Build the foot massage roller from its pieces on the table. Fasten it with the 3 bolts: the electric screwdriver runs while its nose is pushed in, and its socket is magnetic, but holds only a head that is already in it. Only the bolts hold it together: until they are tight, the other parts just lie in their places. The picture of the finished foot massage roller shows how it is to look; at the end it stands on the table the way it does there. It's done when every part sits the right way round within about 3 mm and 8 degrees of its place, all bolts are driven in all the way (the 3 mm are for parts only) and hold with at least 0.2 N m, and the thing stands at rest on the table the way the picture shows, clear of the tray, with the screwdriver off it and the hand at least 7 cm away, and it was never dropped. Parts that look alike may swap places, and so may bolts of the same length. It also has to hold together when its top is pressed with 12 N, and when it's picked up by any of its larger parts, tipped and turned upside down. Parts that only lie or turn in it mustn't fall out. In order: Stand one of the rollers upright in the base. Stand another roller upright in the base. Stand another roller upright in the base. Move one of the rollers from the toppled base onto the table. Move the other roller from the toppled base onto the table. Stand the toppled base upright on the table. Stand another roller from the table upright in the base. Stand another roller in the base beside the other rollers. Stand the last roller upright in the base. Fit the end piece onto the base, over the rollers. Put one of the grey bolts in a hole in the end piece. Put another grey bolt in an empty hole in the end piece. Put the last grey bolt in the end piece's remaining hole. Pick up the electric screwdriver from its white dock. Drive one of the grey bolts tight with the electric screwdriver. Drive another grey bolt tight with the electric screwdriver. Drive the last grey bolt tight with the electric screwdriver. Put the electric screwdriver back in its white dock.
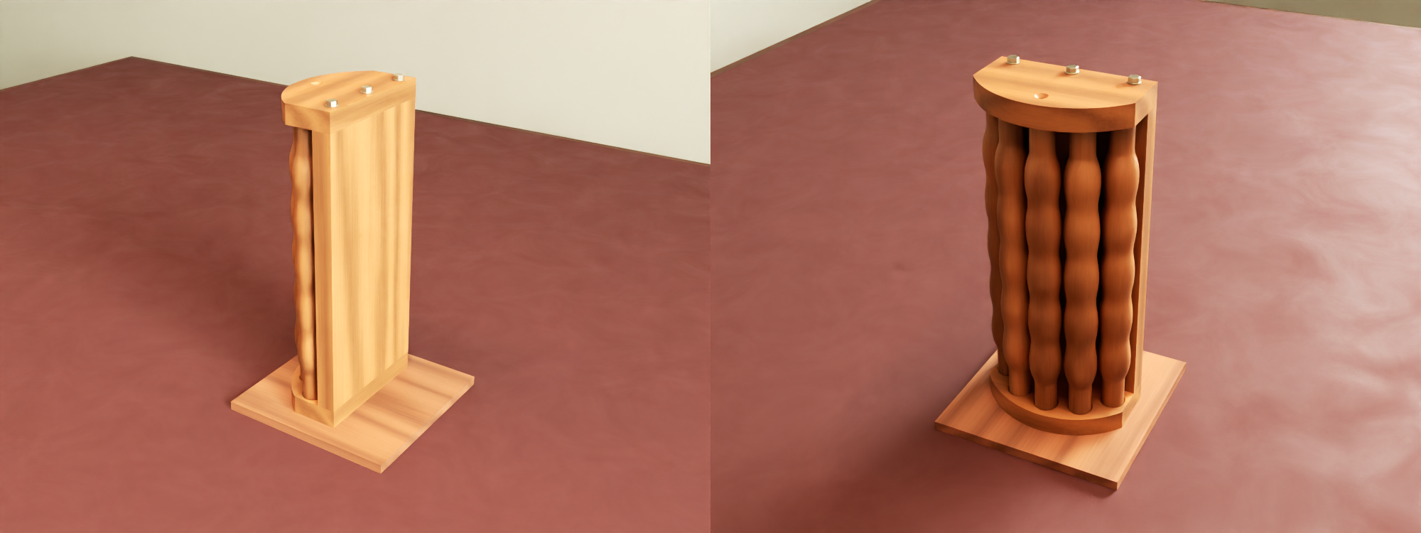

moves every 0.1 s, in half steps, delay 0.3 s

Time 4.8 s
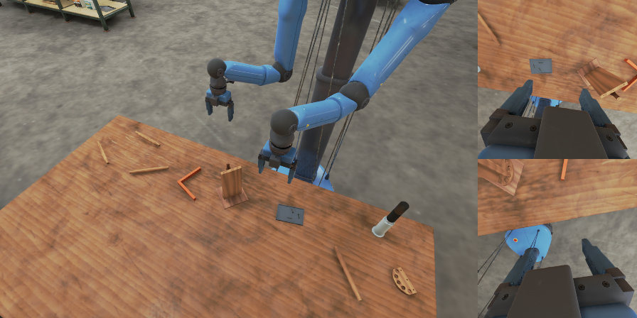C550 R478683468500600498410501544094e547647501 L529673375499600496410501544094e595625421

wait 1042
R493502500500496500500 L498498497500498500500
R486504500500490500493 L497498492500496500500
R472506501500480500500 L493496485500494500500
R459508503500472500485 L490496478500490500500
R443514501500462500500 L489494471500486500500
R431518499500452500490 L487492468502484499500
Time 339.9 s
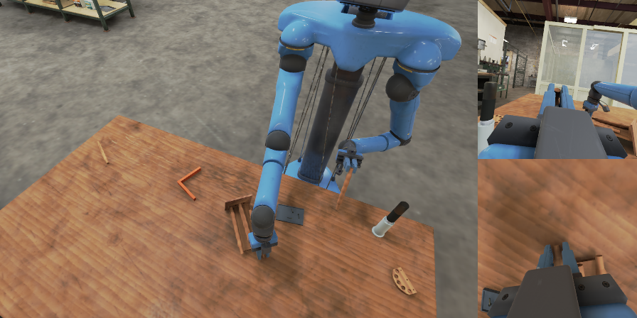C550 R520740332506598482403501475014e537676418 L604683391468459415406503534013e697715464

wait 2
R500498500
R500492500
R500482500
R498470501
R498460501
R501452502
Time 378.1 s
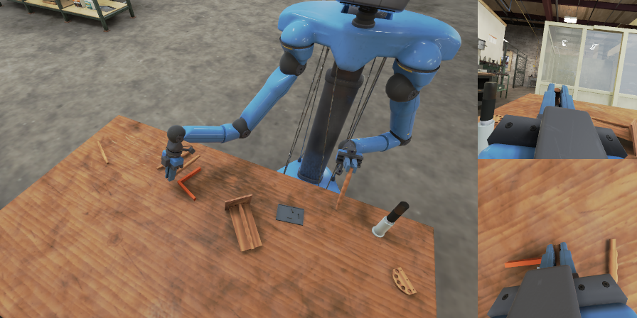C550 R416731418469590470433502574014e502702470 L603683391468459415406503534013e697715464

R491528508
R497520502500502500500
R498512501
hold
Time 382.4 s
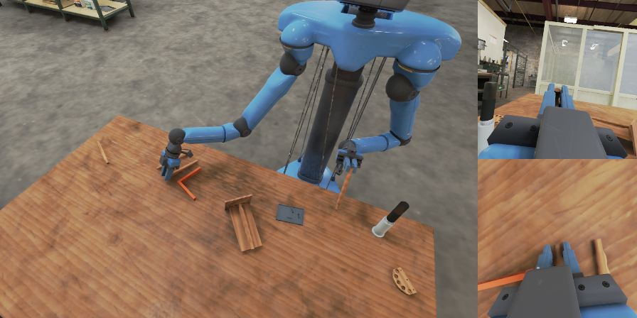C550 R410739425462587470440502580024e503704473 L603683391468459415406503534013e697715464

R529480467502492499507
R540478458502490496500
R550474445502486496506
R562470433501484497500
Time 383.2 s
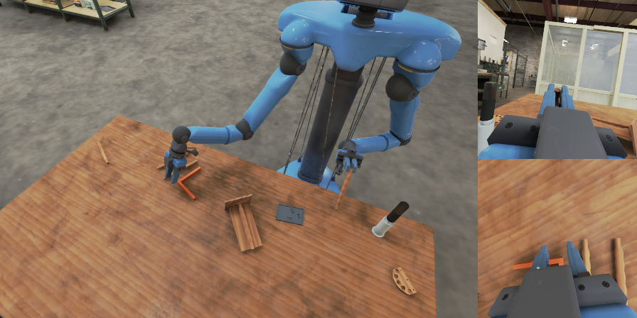C550 R423727410468589467431502572037e506704466 L603683391468459415406503534013e697715464

R569474429504480495506
R572476431504480495500
R575480432505478497506
R571482429505478497500
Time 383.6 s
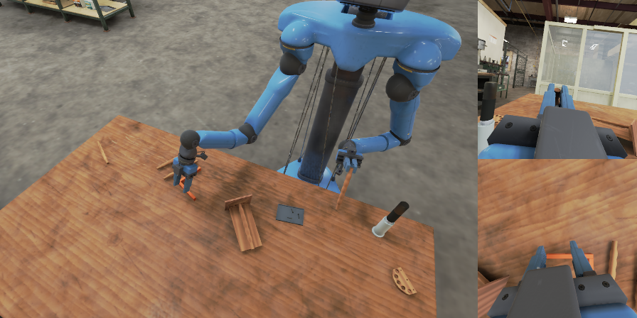C550 R440719392476590465419501559055e510701456 L604683391468459415406503534013e697715464

R573484428507478496506
R578488432507476496500
R579494434507476496506
R579498438510474496500
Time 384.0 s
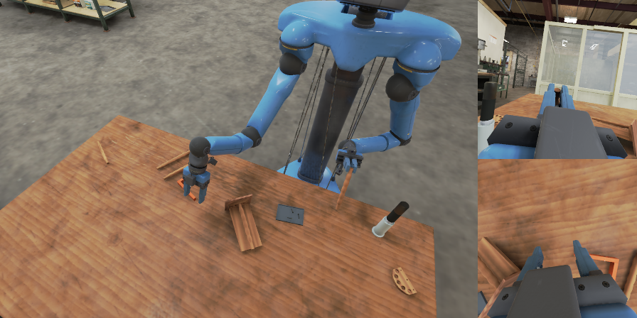C550 R456715377484592466411501545067e514697447 L604683391468459415406503534013e697715464

R582502439511472495506
R583510436514470496500
R583518441515468498506
R585526447518466498500
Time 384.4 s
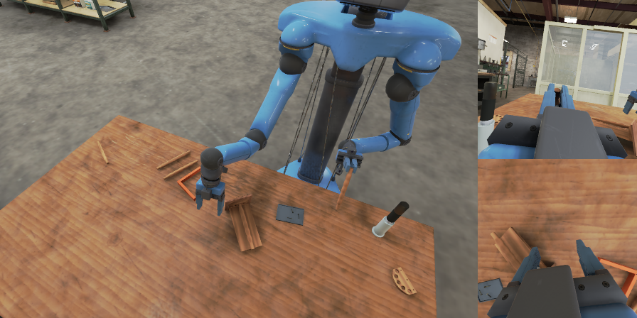C550 R472714364492595469404501530073e518694440 L603683391468459415406503534013e697715464

R582534458518462498505
R575538469519462500500
R562536478519466500503
R550532485515472502500
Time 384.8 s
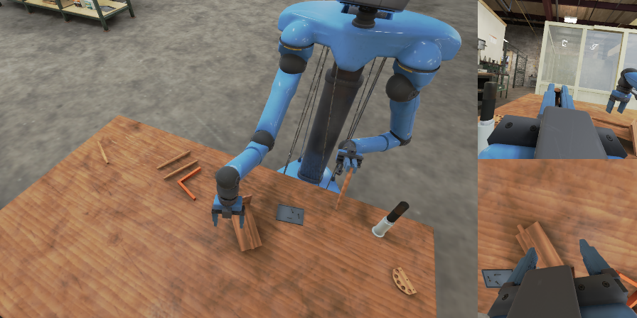C550 R490718351500598480400501506085e524686429 L603683391468459415406503534013e697715464

R535526492511478503500
R521516496508484502500
R509508499504492502500
hold
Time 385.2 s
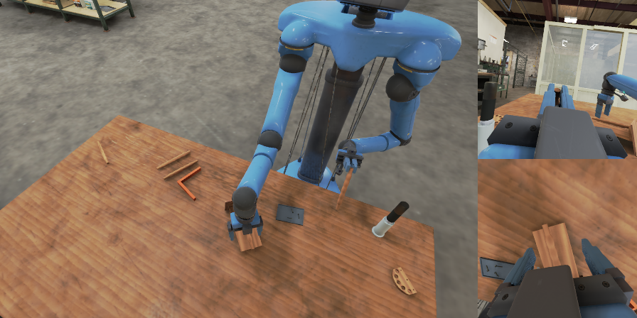C550 R506727345503600495403502478093e531678421 L604683391468459415406503534013e697715464

R500500500
hold
hold
hold
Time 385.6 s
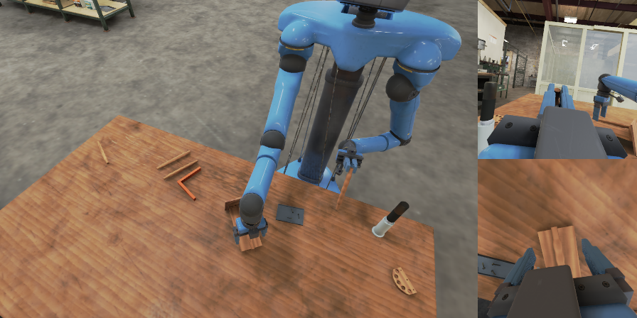C550 R508729345502600498404501473093e532678420 L603683391468459415406503534013e697715464

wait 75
R500502500
R502506499
R502514499
R500522500501498497500
R499526498
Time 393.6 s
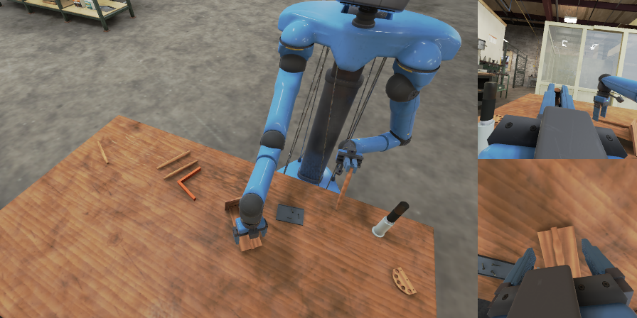C550 R508729345502600498404501473093e532678420 L604683391468459415406503534013e697715464

R499526498500500500500
R499524498
R500524500
R500524500
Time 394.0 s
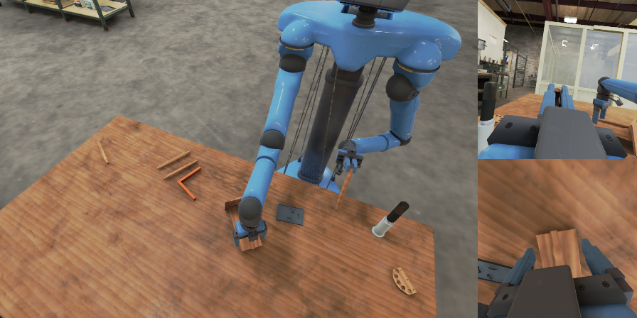C550 R507734345503600499404502472093e532677420 L603683391468459415406503534013e697715464

R500524500
R500518500
R500510500
R500504500
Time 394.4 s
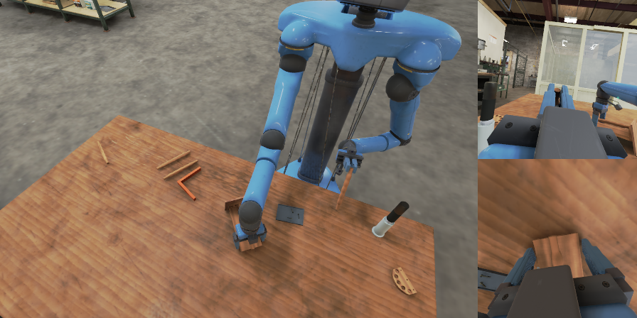C550 R507740344503600499404502472093e532676420 L604683391468459415406503534013e697715464

hold
hold
R500500500500500500460
R500500500500500500460
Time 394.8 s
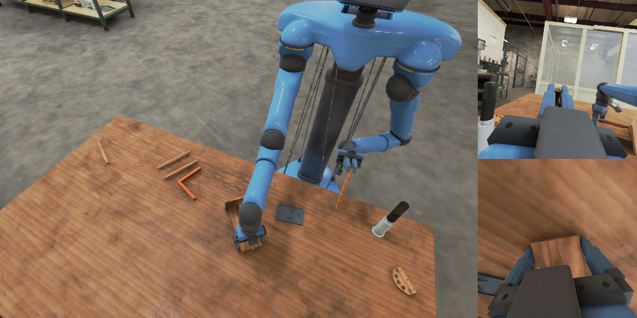C550 R507742344503600499404502472093e532676420 L604683391468459415406503534013e697715464

R500498500500500500460
hold
R500500500500500500460
R500500500500500500490
R500498500500500500490
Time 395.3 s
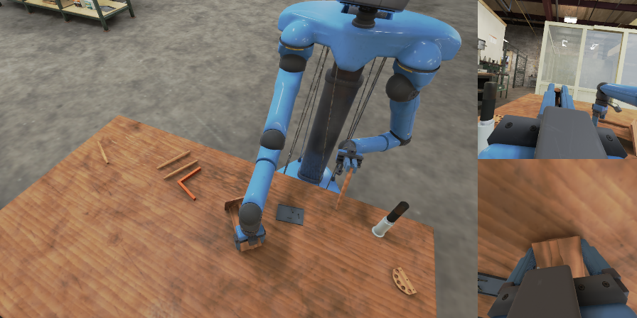C550 R507742344503600499404502472086e532676420 L604683391468459415406503534013e697715464

R500498500500500500490
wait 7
R501496502497500499500
R501494502
R500490500494500499500
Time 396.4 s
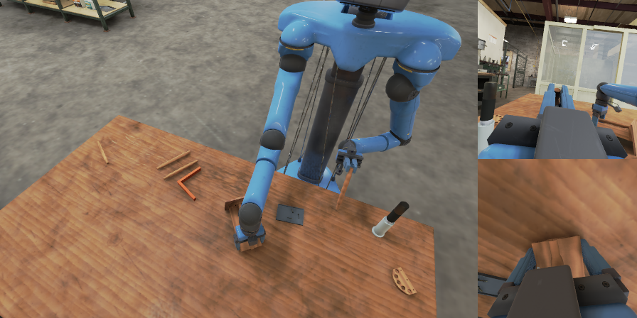C550 R507742344503600499404502472086e532676420 L603683391468459415406503534013e697715464

R500482500489500497500
R499476503485500495500
R499468506481500496500
R497462507477500493500
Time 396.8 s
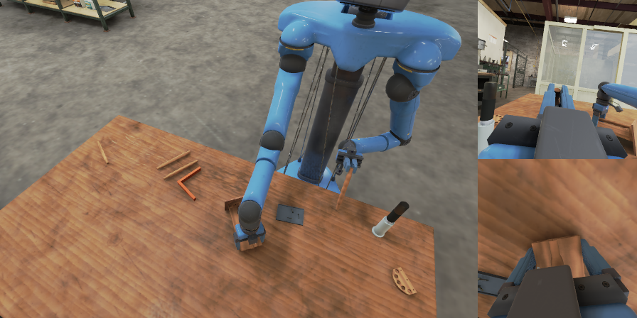C550 R508739344504600493404502472086e532681423 L604683391468459415406503534013e697715464

R498460508474500493500
R497460511474498493500
R497462514474498493500
R494462513474500493500
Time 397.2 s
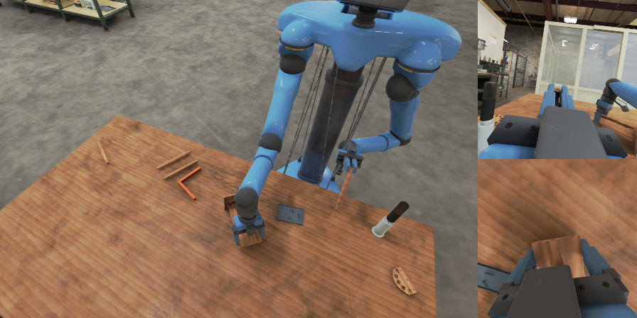C550 R507732345508597476404501472086e532692431 L603683391468459415406503534013e697715464

R495462515474500493500
R496462519474500493500
R497464521474500493500
R498464523474498493500
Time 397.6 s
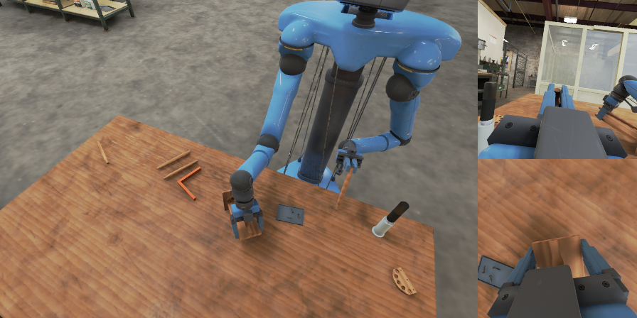C550 R506724348513590459404501472086e531699437 L604683391468459415406503534013e697715464

R496466524474500493500
R493466526474500493500
R491468527474500493500
R491470527474500493500
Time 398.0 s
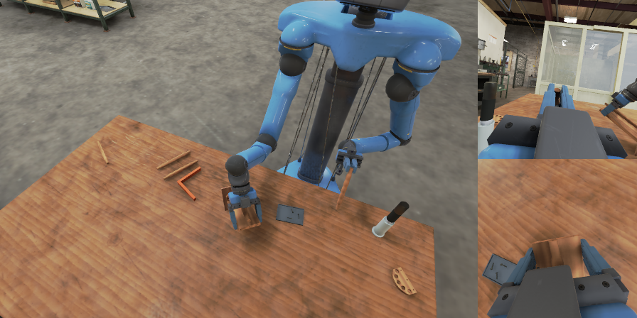C550 R506716353518579442404501471086e530706446 L603683391468459415406503534013e697715464

R492472529476500492500
R491472531474500493500
R490474532474498493500
R491476534475500494500
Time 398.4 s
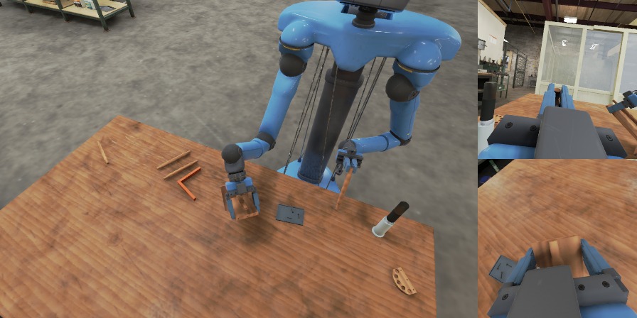C550 R504709359522564427404501472086e530712456 L603683391468459415406503534013e697715464

R492478536475500494500
R492482536474500493500
R490484537474500493500
R489484540474500493500
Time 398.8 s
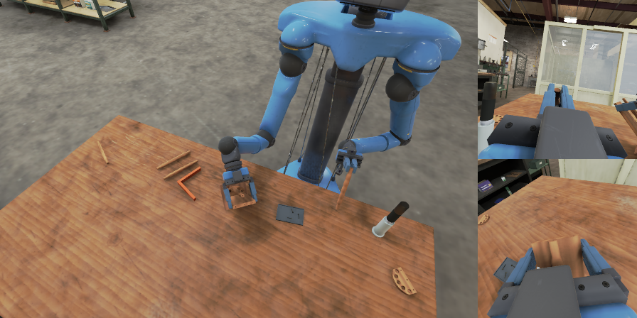C550 R501703367525545414404500471086e532718468 L603683391468459415406503534013e697715464

R491486541474500493500
R491488541474500493500
R489490540474500493500
R489492540474500493500
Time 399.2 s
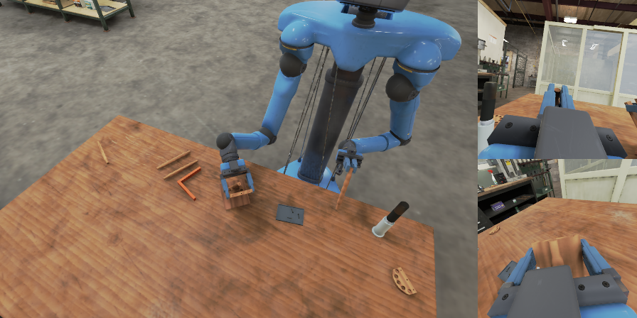C550 R499700376527525407404500472086e536722477 L603683391468459415406503534013e697715464

R488494538474500493500
R487496539474500493500
R487496539474500493500
R488498538474498493500
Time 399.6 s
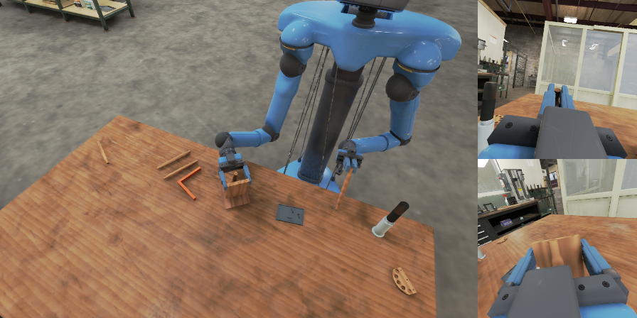C550 R496698385528504404404500472086e541724485 L603683391468459415406503534013e697715464

R491500534477498493500
R492502529482500495500
R495502522485500495500
R496502517489500497500
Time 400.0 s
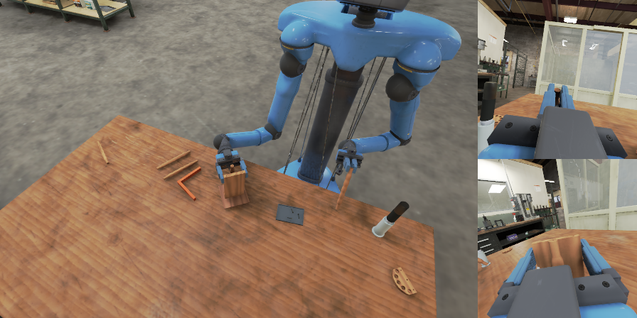C550 R493698393528484405404500472086e544725489 L603683391468459415406503534013e697715464

R499500510494500499500
R500500504497500499500
hold
R500498500
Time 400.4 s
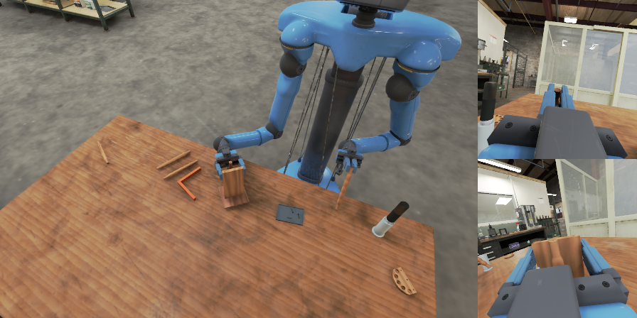C550 R492698397527476407404499472086e545725490 L603683391468459415406503534013e697715464

hold
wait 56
R500498500500502500500
R498498501500506500500
R498498501500510500500
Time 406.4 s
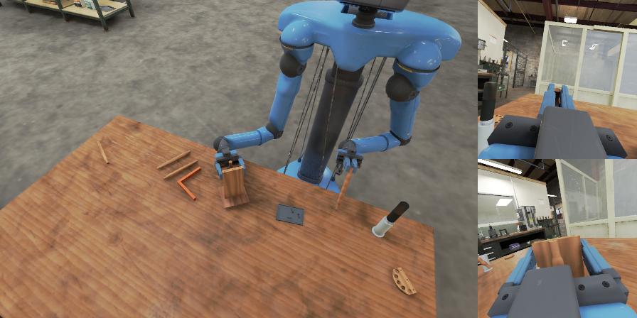C550 R492698397527475407404499472086e546725490 L603683391468459415406503534013e697715464

R499498498500514500500
R498500497499518498500
R498500497499522498500
R496498498500524500500
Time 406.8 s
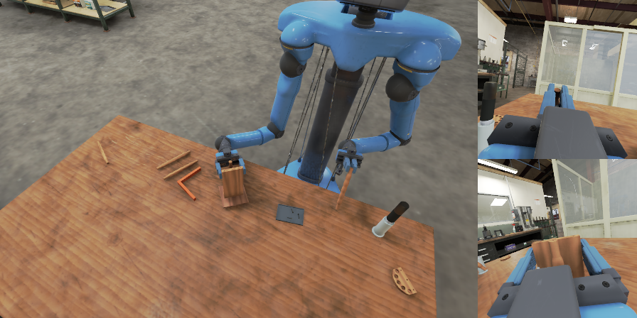C550 R492698397520476405402499479086e549726492 L603683391468459415406503534013e697715464

R496498498500524500500
R496498498500524500500
R496500498500522500500
R497498499500520500500
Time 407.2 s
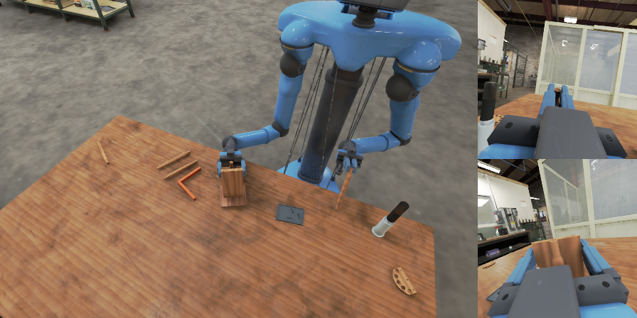C550 R491698396503475403400500497086e555726496 L603683391468459415406503534013e697715464

R497498499500516500500
R499498498499512498500
R500500500498508501500
hold
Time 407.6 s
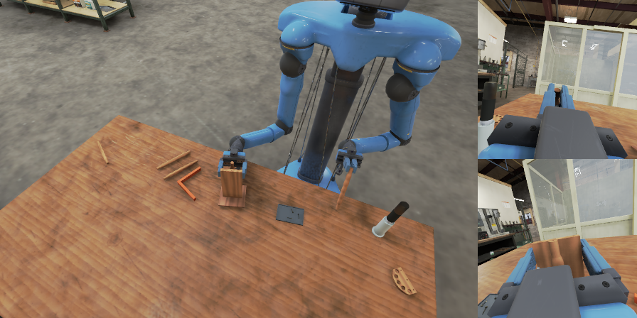C550 R490698396490476403401500511086e560726499 L603683391468459415406503534013e697715464

R500504500
R500504500
R500504500
R500504500
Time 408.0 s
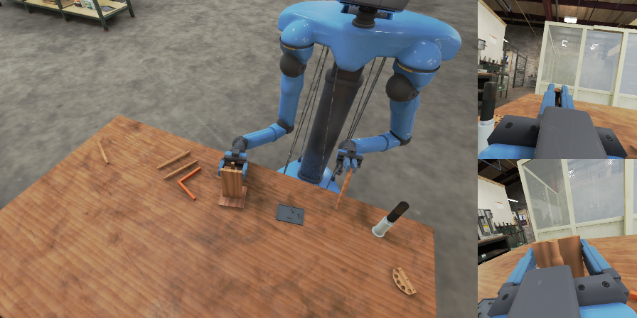C550 R490699396485475404401500516086e561726500 L603683391468459415406503534013e697715464

R501502502
R501502502
hold
hold
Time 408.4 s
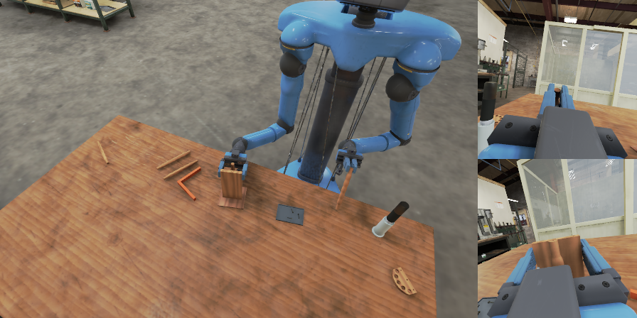C550 R490700396485475404401500515086e562726500 L603683391468459415406503534013e697715464

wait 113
R500500500499500498504
hold
R500500500499500498514
R500500500499500498504
R501500502499500498507
hold
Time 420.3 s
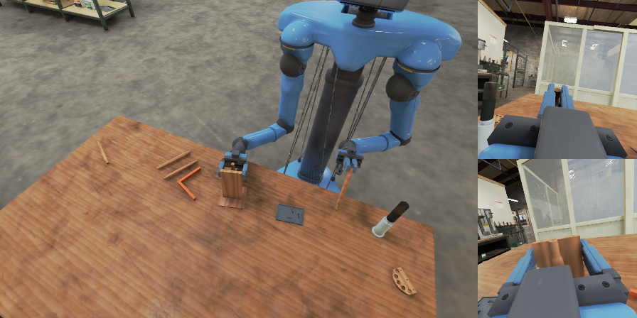C550 R490700396485476404401500515086e562726500 L604683391468459415406503534013e697715464

hold
R498498501
R499498506
R502498511
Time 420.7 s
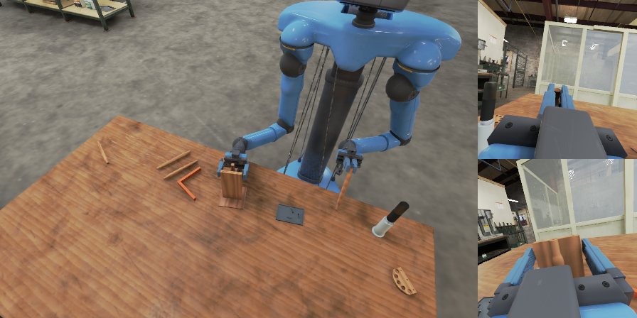C550 R490700396485475404401500515094e562726500 L604683391468459415406503534013e697715464

R503498517
R503496519
R504494521501500502500
R502490518503498501500
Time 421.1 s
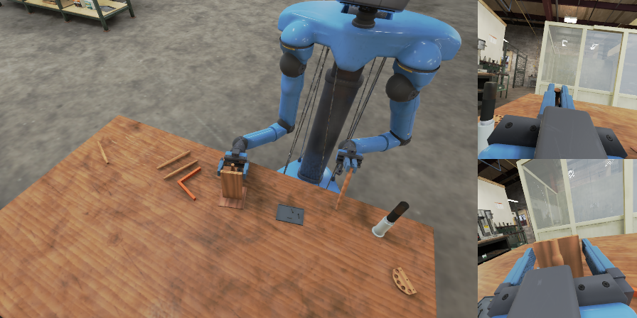C550 R490700398485475404401500516094e563726501 L603683391468459415406503534013e697715464

R499482513504494500500
R494472506506488499500
R489464502511482498500
R485454498516478499500
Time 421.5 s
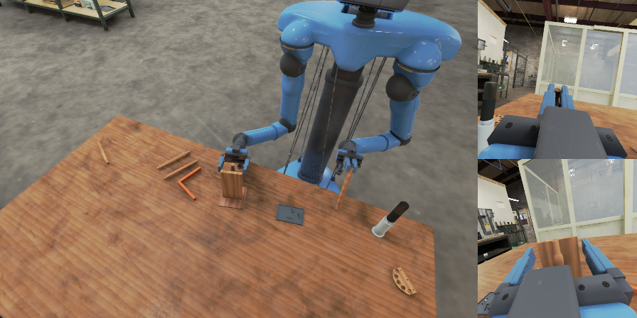C550 R491698402486477404401500514094e565726502 L604683391468459415406503534013e697715464

R482446497519474500500
R481442496522472501500
R479438497523468502500
R477438498527466505500
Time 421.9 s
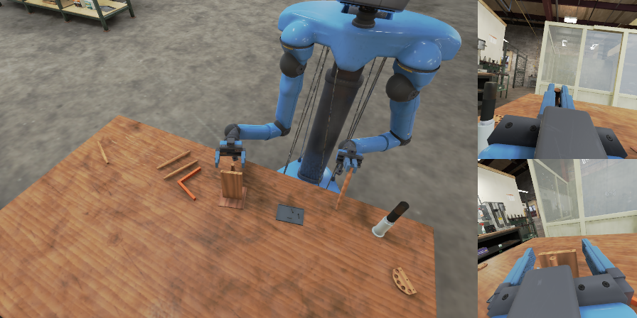C550 R488688402503488401400500497094e551726494 L604683391468459415406503534013e697715464

R474440500528466506500
R475448502532464510500
R477456505537460514500
R489486509535476514500
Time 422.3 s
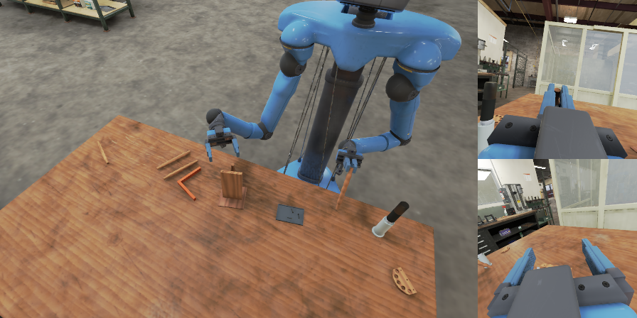C550 R483674401528507404404500472094e524719482 L603683391468459415406503534013e697715464

R507530512529504512500
R526552515516530507500
R538548519500548500500
R541538519490552499500
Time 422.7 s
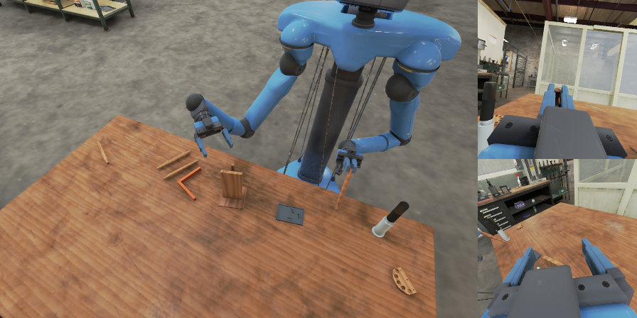C550 R480671403542531415410500455094e507708475 L603683391468459415406504534013e697715464

R537530517487550499500
R530524514487544499500
R524520511488534500500
R515514509491524501500
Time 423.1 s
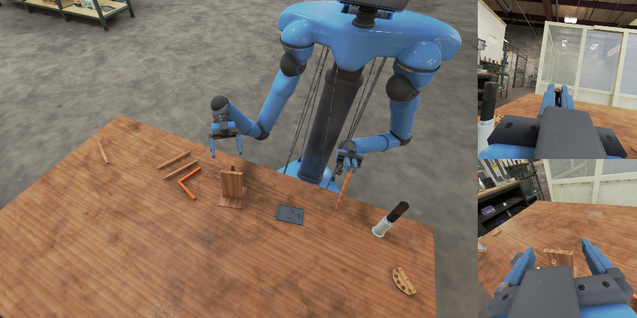C550 R489681407506530405400500494094e534722485 L604683391468458415406503534013e697715464

R510508508496516500500
R505504504498508501500
hold
R500500500
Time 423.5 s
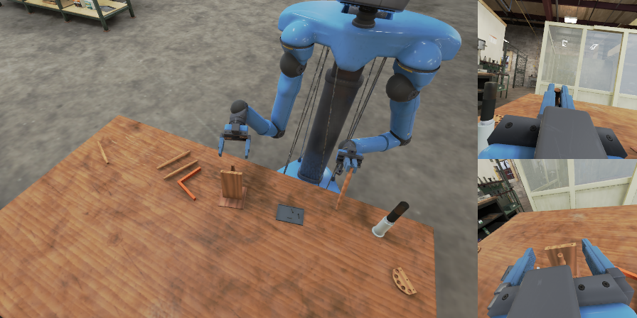C550 R493684409488524404401500513094e548726492 L604683391468459415406503534013e697715464

hold
hold
R500500500
hold
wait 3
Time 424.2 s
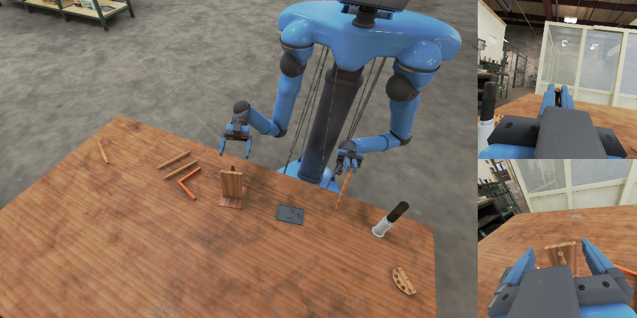C550 R493685409486524404401500515094e551726493 L604683391468459415406503534013e697715464

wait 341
R500500500500500500497
R499498498502498499507
R500496496504496500490
R502494492509492499500
R503490486515488498473
R507480474518484498500
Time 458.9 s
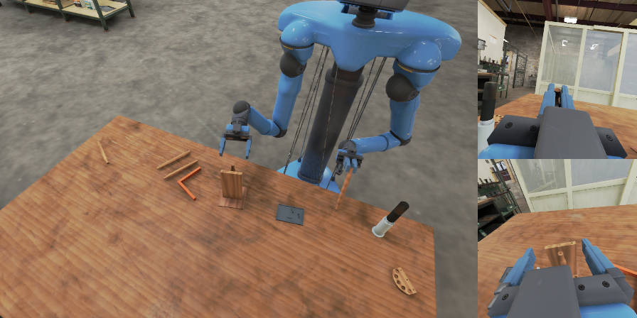C550 R493685409486524404401500514094e551726493 L604683391468459415406503534013e697715464

R513474464516480499477
R518470461512480500500
R520472461509482499487
R518476465506486499500
